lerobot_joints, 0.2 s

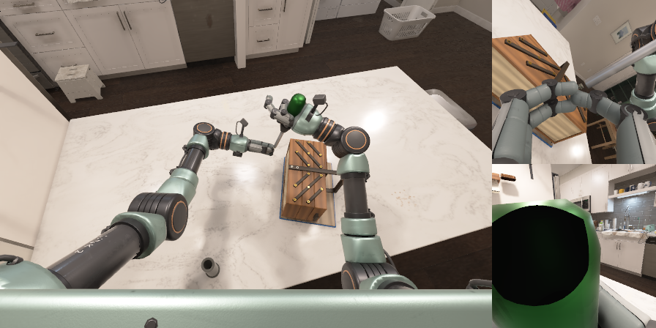R joints 11 4 103 90 -57 21, 580 -57 411, 50 85 17, 86 -51 0, 0, tips 0 5 137, 12 -31 60, -12 -32 62. L joints 37 -10 41 73 -88 36, 557 -93 220, -13 -98 -16, -68 -3 73, 0, tips 0 5 129, 12 -4 130, -12 -4 130. Torso joints 796. Base. Head 0 56. Camera 126 -1 785, 56 0 -83, 0 -100 0
{"right_j1.pos": 10.6, "right_j2.pos": 3.6, "right_j3.pos": 102.9, "right_j4.pos": 90.4, "right_j5.pos": -57.5, "right_j6.pos": 21.5, "right_grip.pos": 0, "right_thumb_x.pos": 0.0, "right_thumb_y.pos": 5.3, "right_thumb_z.pos": 136.9, "right_index_x.pos": 11.5, "right_index_y.pos": -30.7, "right_index_z.pos": 59.7, "right_middle_x.pos": -11.5, "right_middle_y.pos": -31.5, "right_middle_z.pos": 62.2, "left_j1.pos": 36.9, "left_j2.pos": -10.1, "left_j3.pos": 41.1, "left_j4.pos": 72.9, "left_j5.pos": -87.9, "left_j6.pos": 36.4, "left_grip.pos": 0, "left_thumb_x.pos": 0.0, "left_thumb_y.pos": 4.7, "left_thumb_z.pos": 128.9, "left_index_x.pos": 11.5, "left_index_y.pos": -3.8, "left_index_z.pos": 130.3, "left_middle_x.pos": -11.5, "left_middle_y.pos": -3.9, "left_middle_z.pos": 129.9, "t1.pos": 795.9, "forward.pos": 0.0, "left.pos": 0.0, "turn_left.pos": 0.0, "pan.pos": 0.1, "tilt.pos": 56.0}

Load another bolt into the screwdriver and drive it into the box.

{"right_j1.pos": 10.6, "right_j2.pos": 3.7, "right_j3.pos": 103.2, "right_j4.pos": 89.7, "right_j5.pos": -57.6, "right_j6.pos": 22.2, "right_grip.pos": 0, "right_thumb_x.pos": 0.0, "right_thumb_y.pos": 18.0, "right_thumb_z.pos": 130.3, "right_index_x.pos": 11.5, "right_index_y.pos": 12.3, "right_index_z.pos": 20.9, "right_middle_x.pos": -11.5, "right_middle_y.pos": 10.5, "right_middle_z.pos": 19.9, "left_j1.pos": 36.0, "left_j2.pos": -10.2, "left_j3.pos": 43.2, "left_j4.pos": 72.6, "left_j5.pos": -88.2, "left_j6.pos": 37.6, "left_grip.pos": 0, "left_thumb_x.pos": 0.0, "left_thumb_y.pos": 1.9, "left_thumb_z.pos": 127.1, "left_index_x.pos": 11.5, "left_index_y.pos": -1.5, "left_index_z.pos": 128.9, "left_middle_x.pos": -11.5, "left_middle_y.pos": -1.7, "left_middle_z.pos": 128.7, "t1.pos": 796.0, "forward.pos": 0.0, "left.pos": 0.0, "turn_left.pos": 0.0, "pan.pos": 0.1, "tilt.pos": 56.1}
